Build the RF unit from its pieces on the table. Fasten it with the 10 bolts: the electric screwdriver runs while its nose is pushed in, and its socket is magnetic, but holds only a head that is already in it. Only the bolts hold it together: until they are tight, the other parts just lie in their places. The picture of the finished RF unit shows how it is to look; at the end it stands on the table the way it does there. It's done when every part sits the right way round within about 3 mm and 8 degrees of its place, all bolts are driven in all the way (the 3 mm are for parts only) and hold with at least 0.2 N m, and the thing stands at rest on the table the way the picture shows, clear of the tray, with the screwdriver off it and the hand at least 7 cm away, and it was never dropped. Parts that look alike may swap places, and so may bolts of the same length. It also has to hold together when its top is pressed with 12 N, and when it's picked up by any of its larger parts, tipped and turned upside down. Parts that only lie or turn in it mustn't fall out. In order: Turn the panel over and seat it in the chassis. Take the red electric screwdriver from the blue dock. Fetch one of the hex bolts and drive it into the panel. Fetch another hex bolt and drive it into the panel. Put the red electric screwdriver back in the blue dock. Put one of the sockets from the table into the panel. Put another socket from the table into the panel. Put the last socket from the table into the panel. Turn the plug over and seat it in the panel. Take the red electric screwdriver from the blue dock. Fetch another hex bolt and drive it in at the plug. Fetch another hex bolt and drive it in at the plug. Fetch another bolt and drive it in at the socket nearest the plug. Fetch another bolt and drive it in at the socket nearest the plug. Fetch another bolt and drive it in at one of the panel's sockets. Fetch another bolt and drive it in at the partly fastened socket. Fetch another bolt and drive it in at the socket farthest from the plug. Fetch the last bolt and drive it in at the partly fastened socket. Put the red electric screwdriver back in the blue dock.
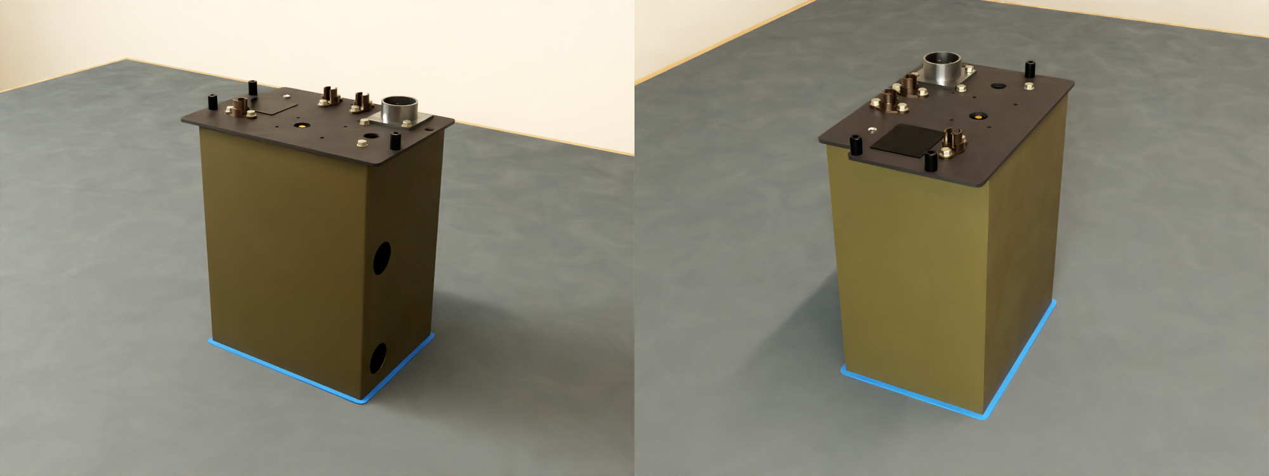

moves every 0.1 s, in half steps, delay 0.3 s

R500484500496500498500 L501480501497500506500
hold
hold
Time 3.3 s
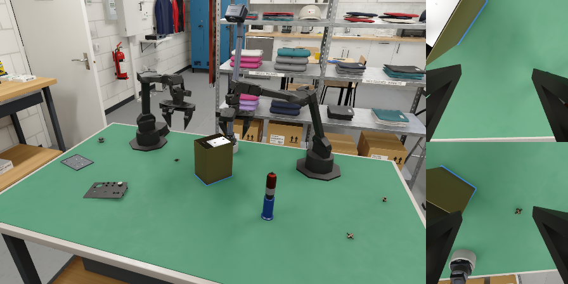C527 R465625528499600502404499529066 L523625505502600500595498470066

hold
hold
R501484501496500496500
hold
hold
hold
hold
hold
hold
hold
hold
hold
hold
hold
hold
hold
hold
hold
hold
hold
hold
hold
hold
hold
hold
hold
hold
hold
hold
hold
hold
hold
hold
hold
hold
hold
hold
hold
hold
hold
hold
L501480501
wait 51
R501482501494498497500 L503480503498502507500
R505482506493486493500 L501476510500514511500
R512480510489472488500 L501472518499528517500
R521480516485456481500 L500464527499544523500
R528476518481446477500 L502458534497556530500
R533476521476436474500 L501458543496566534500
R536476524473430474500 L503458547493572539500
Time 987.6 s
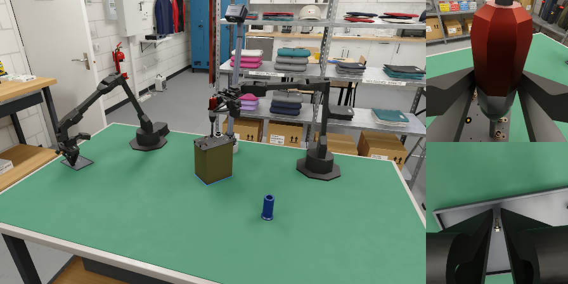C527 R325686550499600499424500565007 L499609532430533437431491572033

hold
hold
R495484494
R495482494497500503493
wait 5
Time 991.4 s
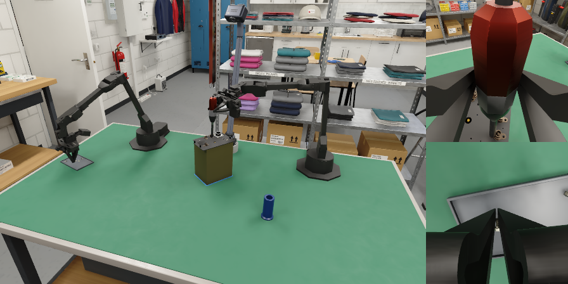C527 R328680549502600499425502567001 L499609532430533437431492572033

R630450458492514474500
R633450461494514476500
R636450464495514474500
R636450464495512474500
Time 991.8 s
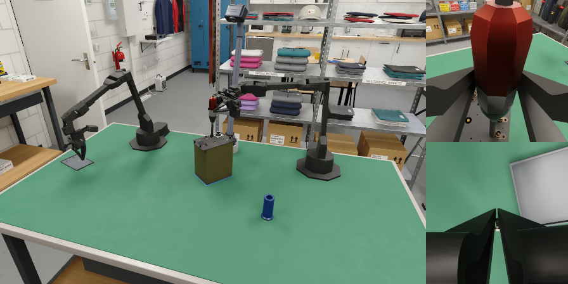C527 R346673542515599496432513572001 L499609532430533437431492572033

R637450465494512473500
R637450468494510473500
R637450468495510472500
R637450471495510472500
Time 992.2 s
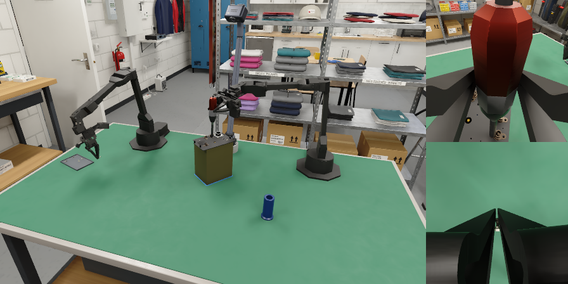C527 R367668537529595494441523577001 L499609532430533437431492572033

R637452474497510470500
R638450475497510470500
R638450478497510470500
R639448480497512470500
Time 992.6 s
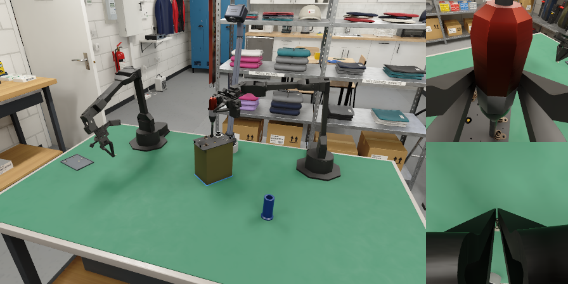C527 R388663533544590492450532581001 L499609532430533437431492572033

R639448483498512469500
R636448485500512467500
R635446489503512468500
R635444492504514466500
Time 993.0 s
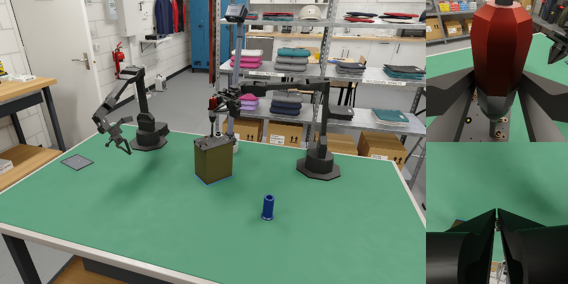C527 R409658530557581490461538584001 L499609532430533437431492572033

R636440494506516465500
R636438497508518462500
R636436499513520461500
R636434502516520461500
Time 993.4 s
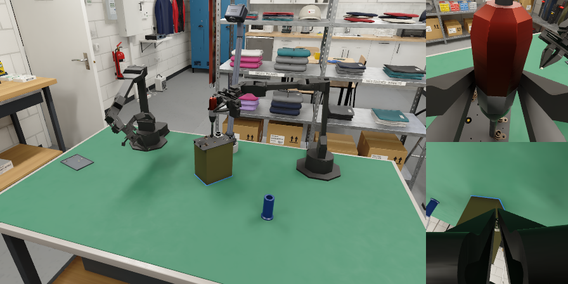C527 R430652528570571489474539588001 L499609532430533437431492572033

R636434505520522460500 L500454497497500508500
R636432508524524458500 L498436504494502505500
R630432510528526457500 L487414507498500507500
R619436510533528459500 L466390499508496514500
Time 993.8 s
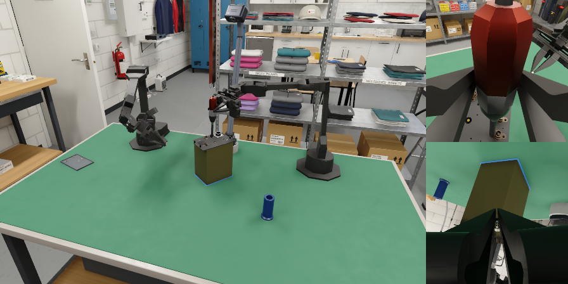C527 R451645528581557487492534594001 L499609532430533437431492572033

R604448510535528462500 L445390491518494519500
R590464509537526466500 L430402483521494519500
R572482507531522471500 L426418473512496513500
R549502506521514481500 L429436470495498507500
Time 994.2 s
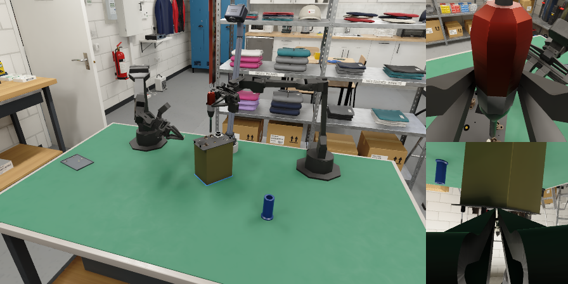C527 R471638529589542484511515598001 L496601533430533437431491571033

R528518504 L443454474483502502500
R513520502 L464474479480502502500
R506514500 L485478481486500505500
L504466480491498511500
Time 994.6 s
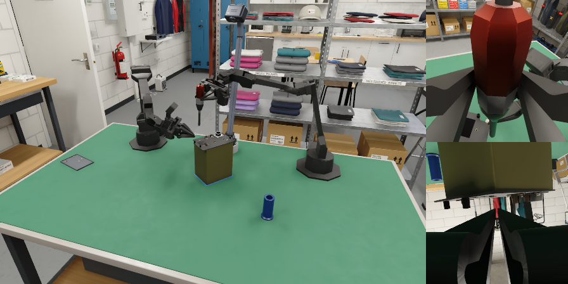C527 R481637530592532480522497597001 L484595531430535437430486570033

L515460481495498513500
R504496502 L518468481
R504496502499500499500 L519464482
hold
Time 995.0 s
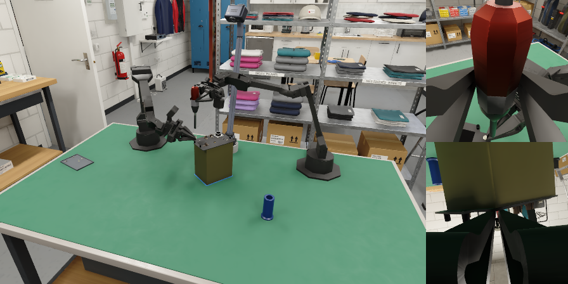C527 R482640530592532479523496597001 L480596529431532435430492571033

hold
hold
hold
hold
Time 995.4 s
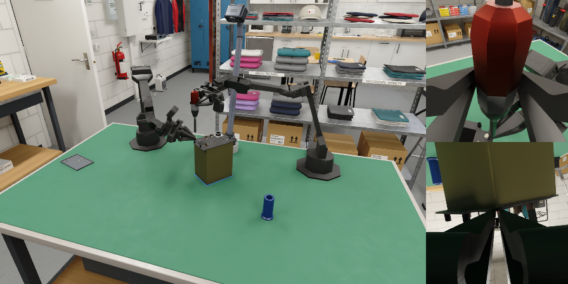C527 R482640530593531479524495597001 L480601528431533435430493571033

hold
hold
hold
hold
hold
R503496503
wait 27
L519440488
L520444487
L523446484
L523448481
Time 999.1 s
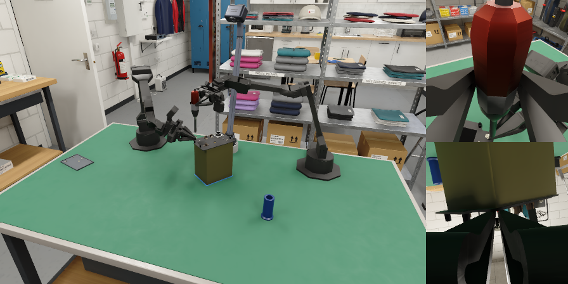C527 R482640530593531479524495597001 L480600528431532435430493571033

L522448480
L522448480
L520448484498498513500
L519448488
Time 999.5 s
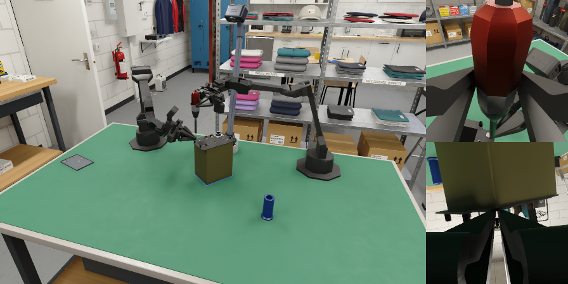C527 R482640530593531479524495597001 L481602528431532435430493571033

L519446491
L517448492
L517452492
L519454491
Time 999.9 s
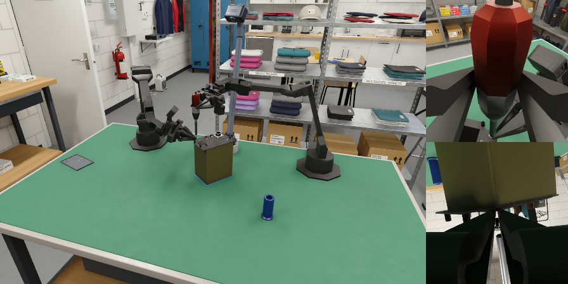C527 R482640530593531479524495597001 L481603527431532435430493571033

L517450489
L515450486
L512448483
L513446482
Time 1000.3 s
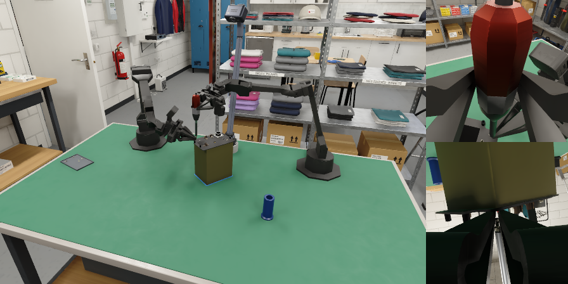C527 R482640530593531479524495597001 L482604526431532435430492571033

L513448488
L514450498
L516450499
hold
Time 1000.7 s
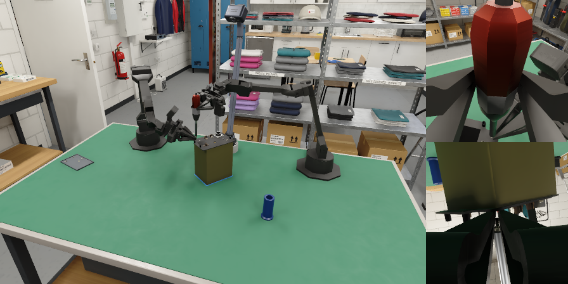C527 R482640530593531479524495597001 L482604526431532435430492571033

L514450501
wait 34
L513454502
L514464503
L513474505
L514484503
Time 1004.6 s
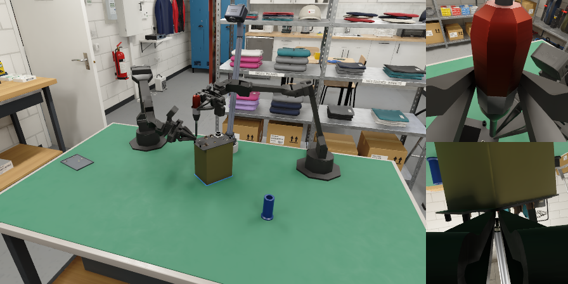C527 R482640530593531479524495597001 L482604526431532435429492570033

L513492499
L511498498
L510500496
L509504497
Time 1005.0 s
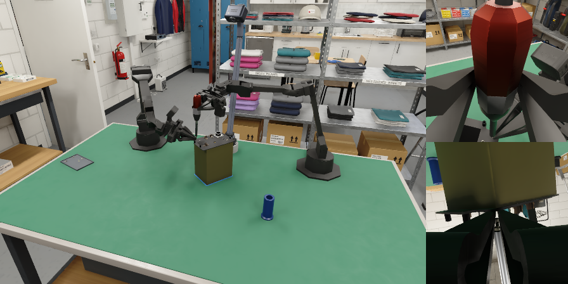C527 R482640530593531479524495597001 L483604526431529434429491570033

L506504497
L506506497
L503506497
L501508499
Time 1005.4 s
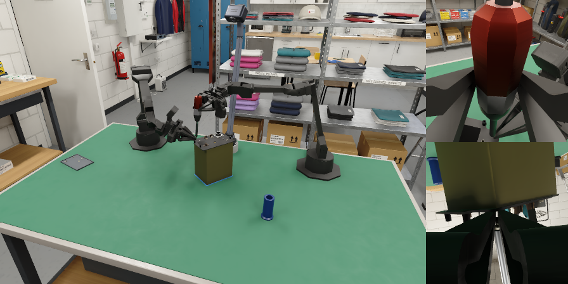C527 R482640530593531478524495597001 L483605526430528435430490571033

L499504499
L499490496
L497480494
L494472497
L494472500
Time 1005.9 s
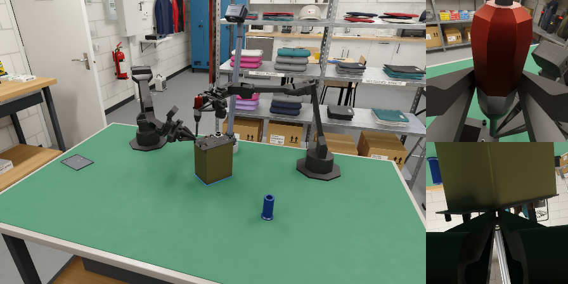C527 R482640530593531479524495597001 L483605526430527434430490571033

hold
hold
L500472500
hold
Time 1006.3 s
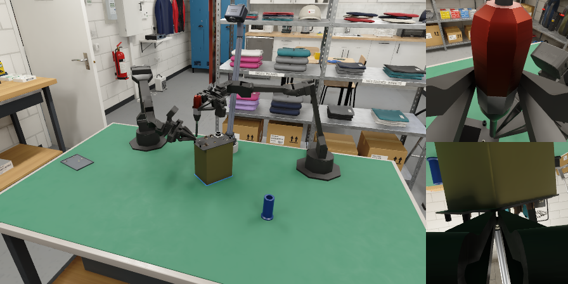C527 R482640530593531479524495597001 L483604526430529434430492571033

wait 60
L506474500
L509476497
L510484496
L512492495
L509498495
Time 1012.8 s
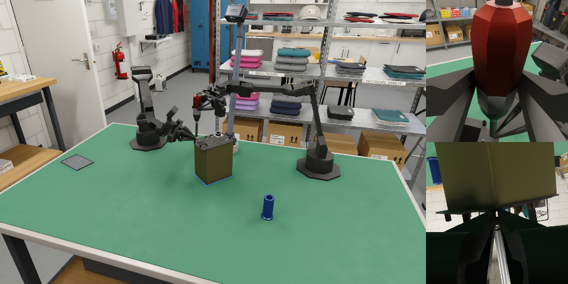C527 R482640530593531479524495597001 L483604526431530434430492570033

L506500495
L504502496
L503504497
L503506497
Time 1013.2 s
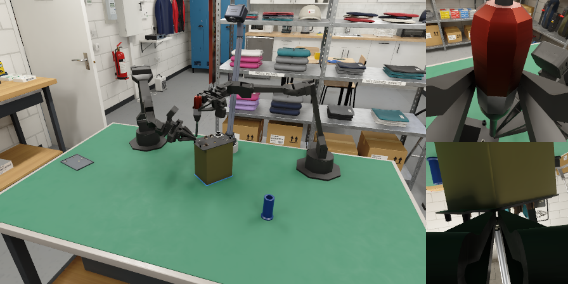C527 R482640530593531479524495597001 L483605526430528435430491571033

L502508496
hold
L497506497
L497494500
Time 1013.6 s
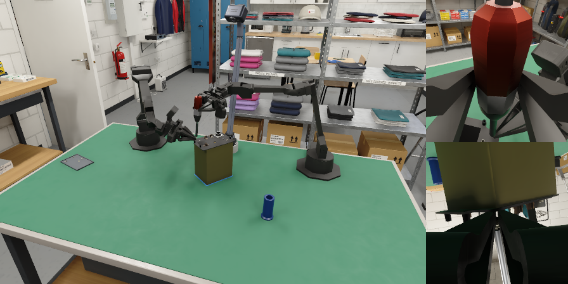C527 R482640530593531478524495597001 L483605526430528434430491571033

L494482503
L493474498
L492470494
L496470493
hold
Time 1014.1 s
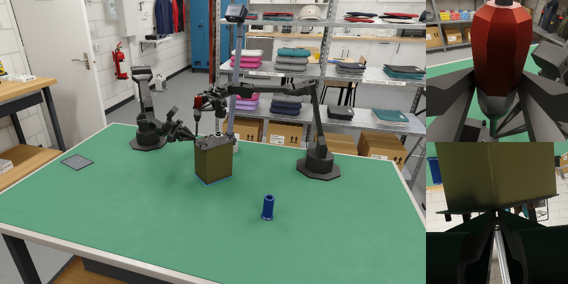C527 R482640530593531478524495597001 L483605526430528434430491571033

hold
hold
hold
hold
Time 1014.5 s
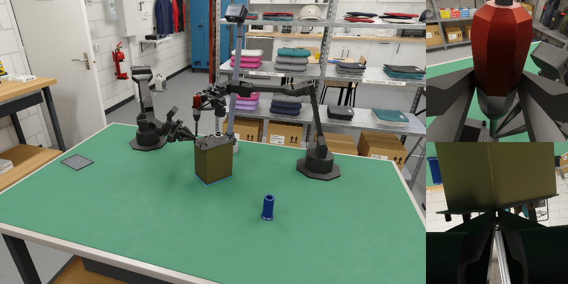C527 R482640530593531478524495597001 L482604526430530435430492571033

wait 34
L500472494
hold
hold
hold
hold
hold
hold
hold
hold
hold
hold
hold
hold
hold
hold
hold
hold
hold
hold
hold
hold
hold
hold
hold
hold
L507474493
L510478493
L513486493
L513494493
L510498493
L506500497
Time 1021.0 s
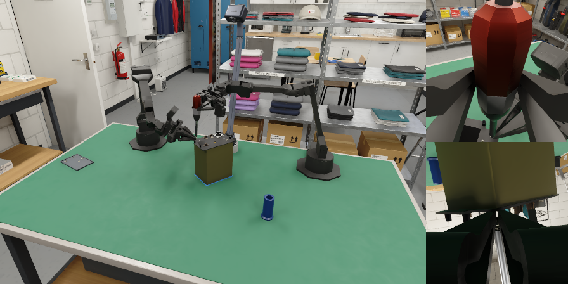C527 R482640530593531478524495597001 L482604526430530435430491571033

L503504503
L500506508
L503512506
L504516504
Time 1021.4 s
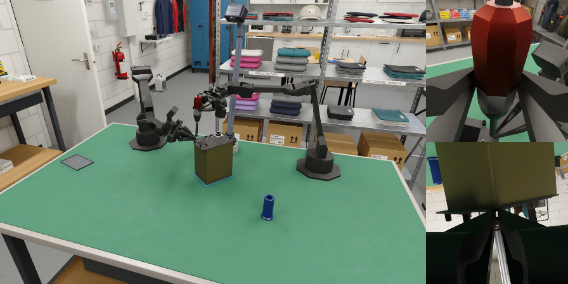C527 R482640530593531478524495597001 L483605526430528435430490571033

L503514503
hold
L500510503
L499508501
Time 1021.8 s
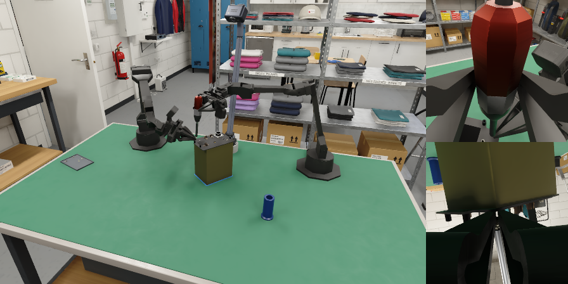C527 R482640530593531478524495597001 L484605526430527434430490571033

L496492496
L496478493
L493472495
L493472498
L494472500
hold
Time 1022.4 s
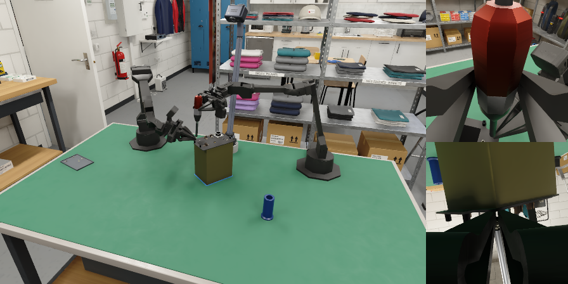C527 R482640530593531478524495597001 L483605526430527434430491571033

hold
L500472500
hold
hold
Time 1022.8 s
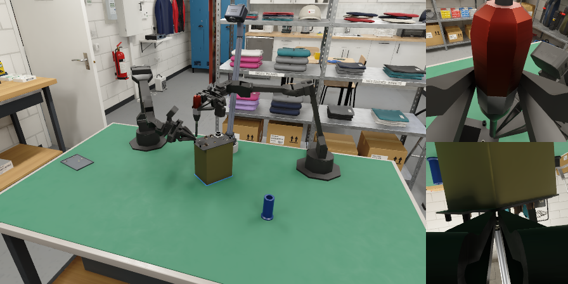C527 R482640530593531478524495597001 L482604526431530434430492571033

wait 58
L500466497
L503452492
L503440489
L503432489
L503430489
L505432490
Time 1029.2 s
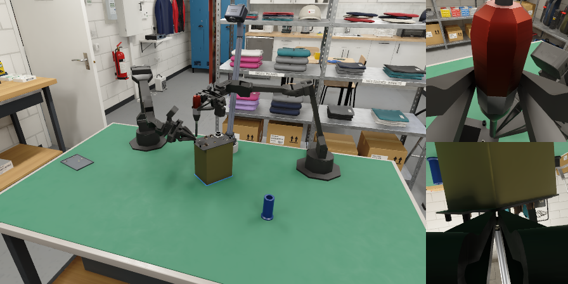C527 R482640530593531478524495597001 L482604526431531435430492571033

L505434490
L506434492
L505438490
hold
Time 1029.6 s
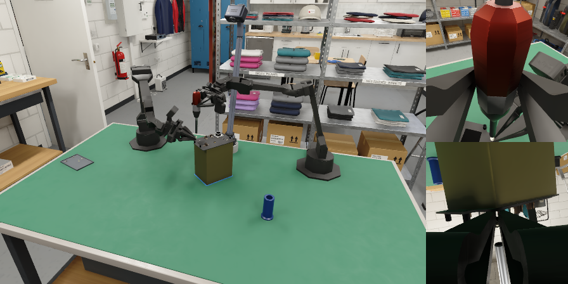C527 R482640530593531478524495597001 L482600526431531435430492571033

hold
L506456492
hold
hold
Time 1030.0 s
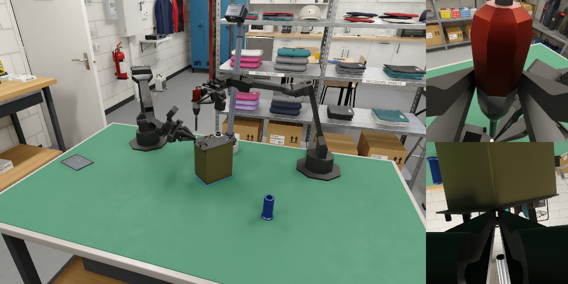C527 R482640530593531478524495597001 L482597526431531435430492571033

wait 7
R496482501497500500500
R483456497494500497500
R459440497490500498500
R428440499483496502500
R402456498474492513500
R386486492466486526500
